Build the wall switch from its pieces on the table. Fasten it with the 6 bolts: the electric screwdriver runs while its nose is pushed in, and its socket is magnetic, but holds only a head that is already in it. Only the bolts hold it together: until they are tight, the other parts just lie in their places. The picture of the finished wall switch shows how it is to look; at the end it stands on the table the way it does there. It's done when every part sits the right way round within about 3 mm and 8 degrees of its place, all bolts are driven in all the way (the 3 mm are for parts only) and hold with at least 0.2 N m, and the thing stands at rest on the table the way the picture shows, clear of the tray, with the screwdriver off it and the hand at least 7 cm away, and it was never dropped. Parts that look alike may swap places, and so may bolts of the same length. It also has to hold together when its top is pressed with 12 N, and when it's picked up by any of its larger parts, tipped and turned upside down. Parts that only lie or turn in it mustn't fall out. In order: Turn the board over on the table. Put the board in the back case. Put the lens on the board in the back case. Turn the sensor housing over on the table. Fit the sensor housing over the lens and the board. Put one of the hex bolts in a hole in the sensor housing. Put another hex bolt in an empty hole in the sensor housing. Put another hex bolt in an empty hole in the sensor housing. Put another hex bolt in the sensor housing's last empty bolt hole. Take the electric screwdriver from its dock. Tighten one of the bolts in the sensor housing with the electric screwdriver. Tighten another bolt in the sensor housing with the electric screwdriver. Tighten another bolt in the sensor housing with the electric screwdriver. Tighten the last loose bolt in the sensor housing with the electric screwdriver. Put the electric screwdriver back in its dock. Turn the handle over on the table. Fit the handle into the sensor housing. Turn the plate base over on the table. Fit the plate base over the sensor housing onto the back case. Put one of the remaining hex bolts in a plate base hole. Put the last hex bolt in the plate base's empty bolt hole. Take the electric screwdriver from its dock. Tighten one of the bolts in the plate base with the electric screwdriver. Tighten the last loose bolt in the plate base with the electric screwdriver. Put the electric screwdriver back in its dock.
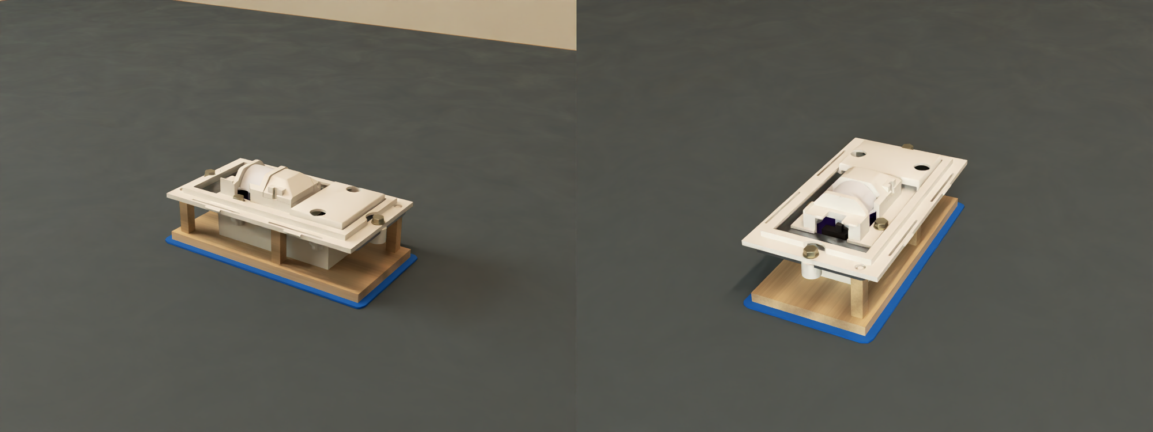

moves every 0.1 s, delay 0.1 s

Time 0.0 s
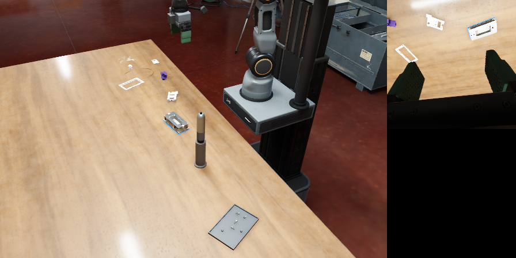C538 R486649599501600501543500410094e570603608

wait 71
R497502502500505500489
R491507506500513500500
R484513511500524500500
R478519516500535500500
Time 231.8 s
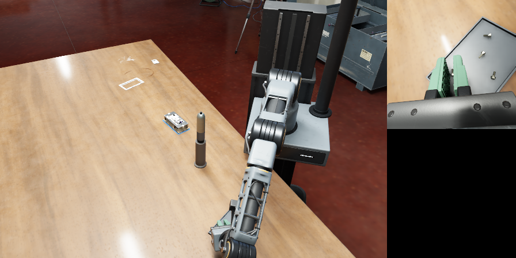C538 R522728423487552584599500515010e553663452

R500500500500500500505
R500500500500500500505
hold
hold
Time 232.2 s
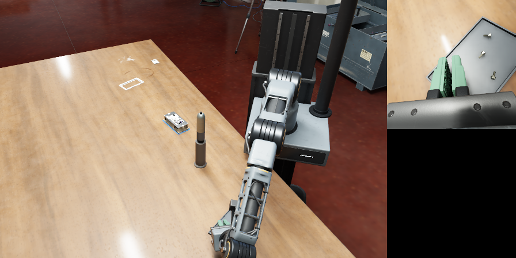C538 R522728423487552584599500515006e553663452

hold
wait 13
R500494500
R500484500
R493476505499502497500
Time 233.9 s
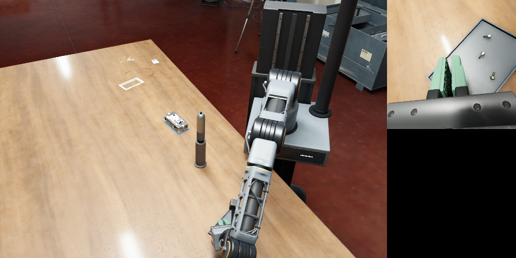C538 R522727423487552584599500515006e553662452

R480474513496505492500
R468478522492509488500
R463486529489511486500
R461492535487511486500
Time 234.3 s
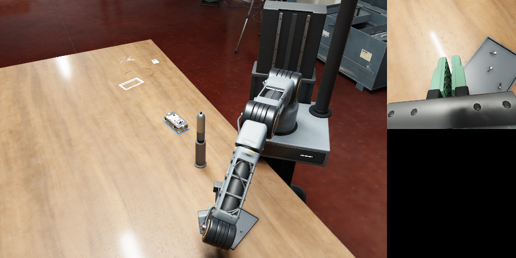C538 R512717430501560580599489507006e547650456

R461495537486511487500
R463495539485512488500
R465496541484512490500
R468497543483512492500
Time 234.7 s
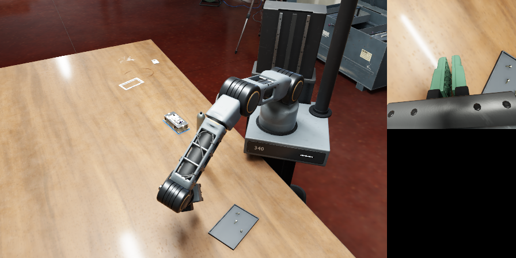C538 R496715446527572564595470495006e533638469

R470498544482512493500
R472498544482512495500
R473497546482513498500
R475497548482514500500
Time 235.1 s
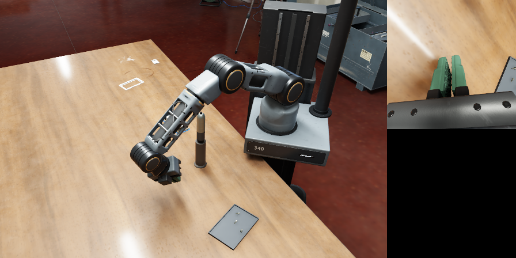C538 R483714468544584532590458486006e521627490

R478498549482514502500
R481498550483514504500
R482497552484514506500
R484497554486515508500
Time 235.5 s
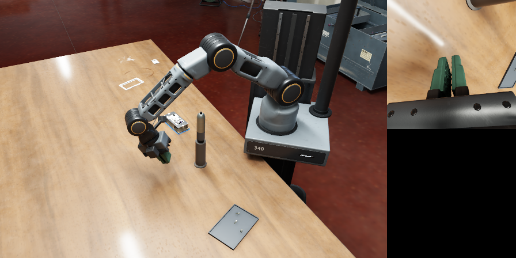C538 R475714486544590504588458480006e518620504

R486497556487515509500
R490498555489515510500
R493499555491515511500
R496501555493516512500
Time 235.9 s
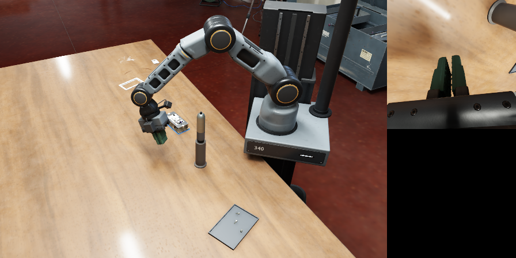C538 R470713510530593478588465467006e520613522

R498502555495516512500
R501503555498516512500
R504503555499516511500
R508503555501516511500
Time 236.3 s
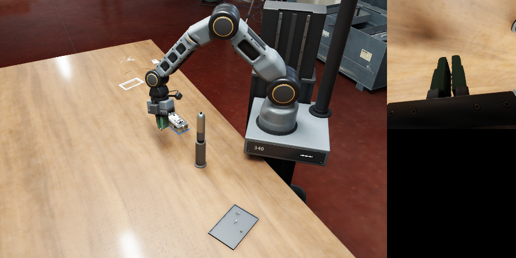C538 R470714533506594468583477449006e525608536

R511503555502516510500
R515503555504516509500
R517503553505516508500
R519506547505514507500
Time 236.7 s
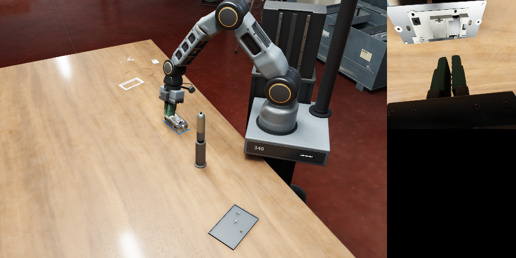C538 R475715557485595472571490430006e532605547

R520513539505512505500
R516518526504508502500
R508520512502504501500
R502515502501501500500
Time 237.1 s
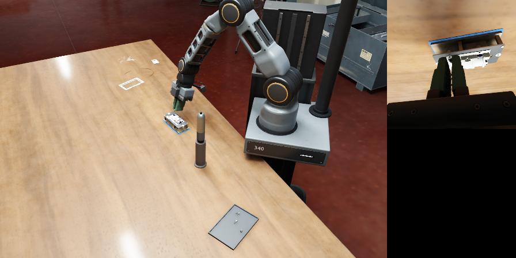C538 R482721571475595480560499420006e536605554

hold
R500501499
hold
hold
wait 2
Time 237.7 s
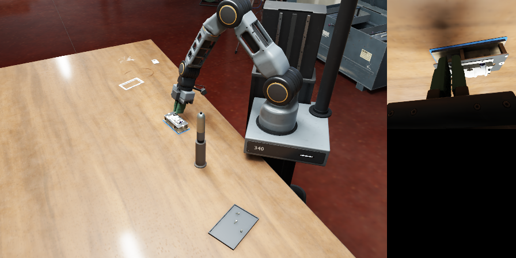C538 R482724571475595480560499420006e535606555

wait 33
R500501501
R500502503
R500502503
R500502501
R500502500
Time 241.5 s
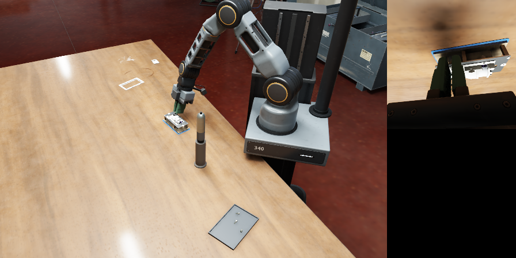C538 R482725572475595480560499420006e534607556

R500503500
hold
R500500500
hold
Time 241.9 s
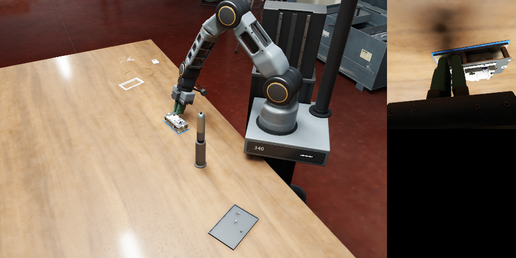C538 R482725572475595480560499420006e534608556

hold
hold
hold
hold
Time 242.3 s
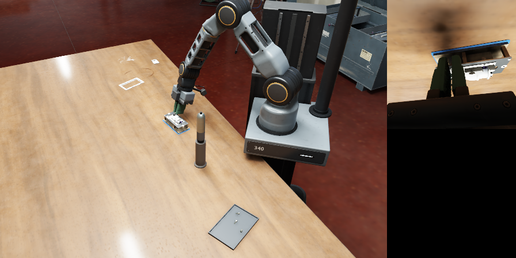C538 R482725572475595480560499420006e534607556

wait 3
R500501499
R500502499
R501502499
R501502499
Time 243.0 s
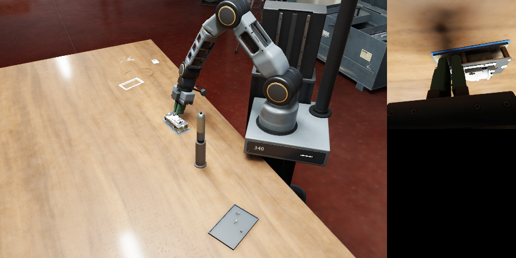C538 R482725572475595481560499420006e534608556

R501502500
hold
R501501501
R500501501
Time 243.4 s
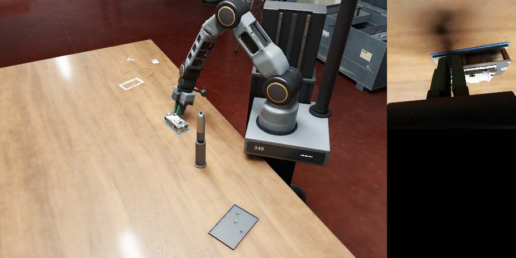C538 R483726572475595480560499420006e534608556

R500502501
R499502501
R499501500
R499501499
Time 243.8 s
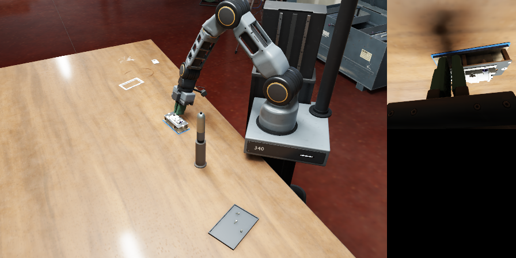C538 R483726572475595480560499420006e534608557

R499501499
R500501499
hold
hold
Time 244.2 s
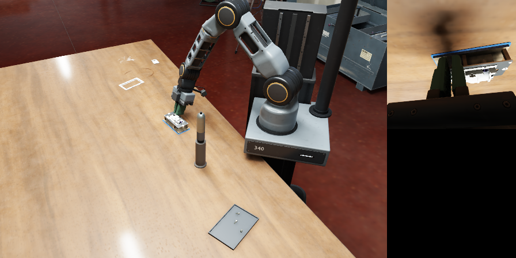C538 R483726572475595481560499420006e533608557

hold
hold
hold
hold
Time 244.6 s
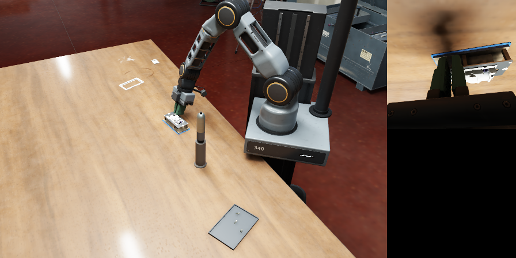C538 R483726572475595481560499420006e534608557

hold
hold
R500502500
hold
R501502500
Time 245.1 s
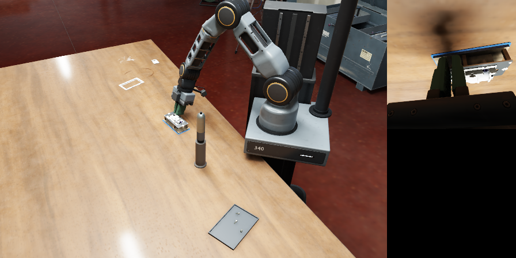C538 R483726572475595480560499420006e533608557

R501501500
hold
R501502501
hold
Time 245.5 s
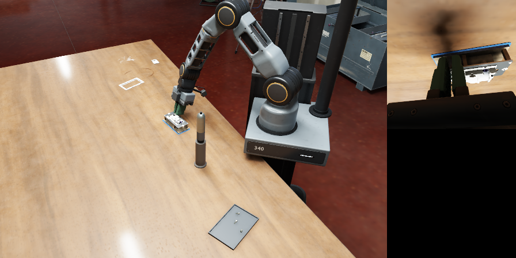C538 R483726572475595480560499420006e534608557

R500501501
hold
R500501500
hold
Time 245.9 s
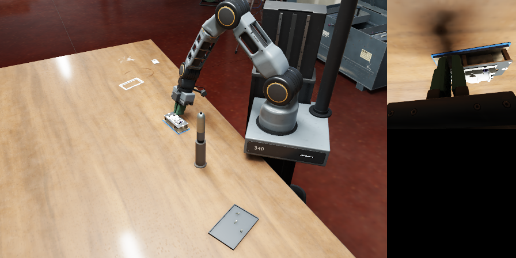C538 R483726572475595480560499420006e533608557

R500502499
hold
R501501500
hold
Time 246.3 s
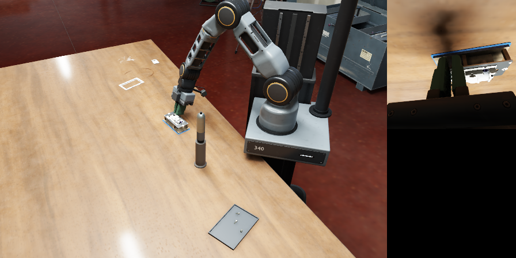C538 R483726572475595480560499420006e533608557

hold
hold
hold
hold
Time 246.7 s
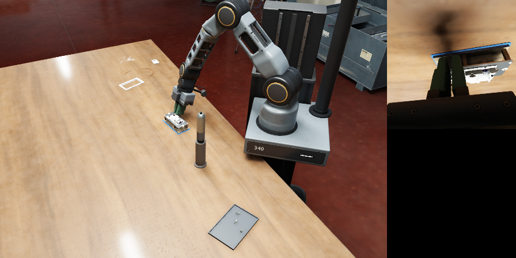C538 R483726572475595480560499420006e534608557

hold
R500501500500500500514
R500501500500500500506
R500500500
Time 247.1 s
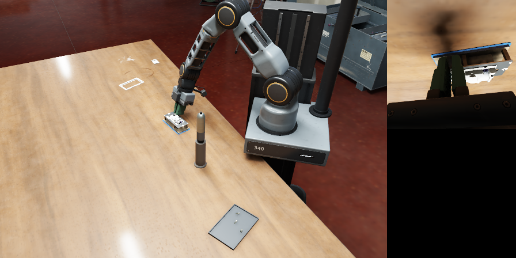C538 R483726572474595480560499420006e534608557

hold
hold
hold
hold
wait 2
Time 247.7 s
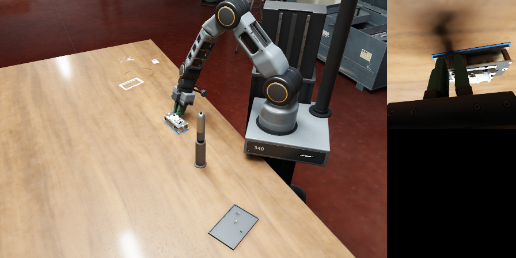C538 R483726572475595480560499420012e534608557

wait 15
R500493500
R501482500
R498469493500497500500
R493460484499494499512
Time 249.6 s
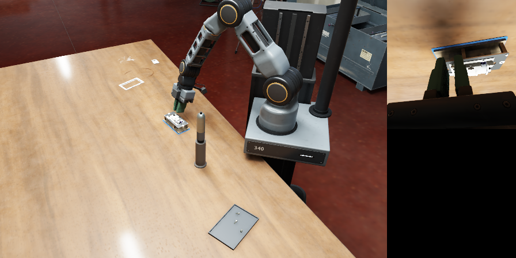C538 R483721572475595480560499420012e535606555

R489457472498489498500
R489460464497486498500
R491462458497483497500
R495461456498482496500
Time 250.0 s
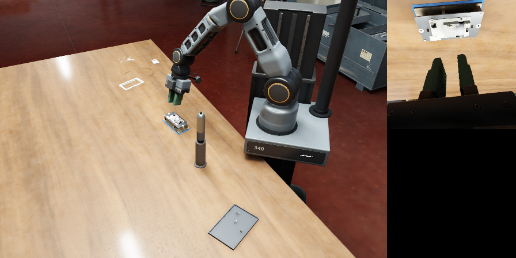C538 R478702557482595473575495434024e543597544

R499461455500482494500
R503461453502482493500
R507464453503482492500
R512465453505481491500
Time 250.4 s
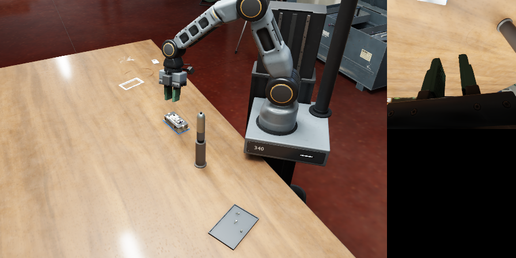C538 R479686538499596473588489455024e549592534

R517466454508481491500
R520465457511481491500
R524465459515481490500
R526468460520481491500
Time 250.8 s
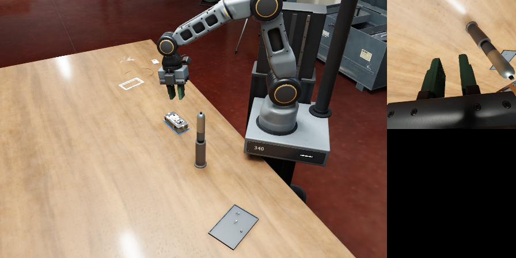C538 R486673522515598488595483475024e555589528

R525471460525480494500
R524475459530479497500
R519482456532478503500
R514491452533477510500
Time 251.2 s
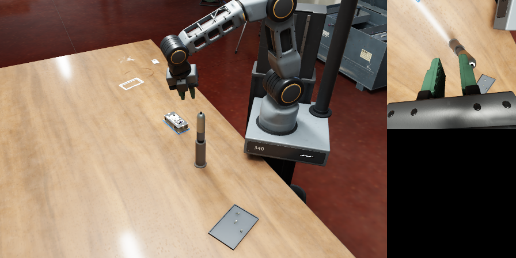C538 R497660503515591538599484499024e562588518

R511502449529476514500
R509510448524475515500
R508517448518475515500
R508524449514475515500
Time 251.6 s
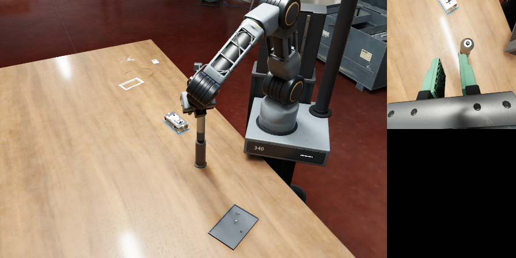C538 R501663481477570567595500532024e562590505

R510530452510476513500
R514533455507476510500
R518536457506476508500
R521538460505476506500
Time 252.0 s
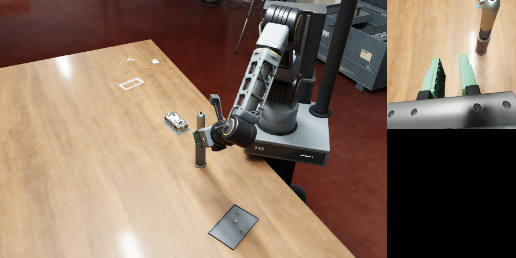C538 R507676461443555561577509563024e563596491

R523541462503476504500
R526543465503477502500
R527544469503478500500
R529547474503478499500
